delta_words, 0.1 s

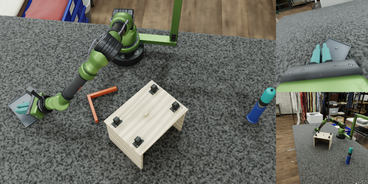R -499 1072 586, -89 44 9, 10 0 99, 10. Camera 1108, -1 85 53, 100 1 0

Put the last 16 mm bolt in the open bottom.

R down 6
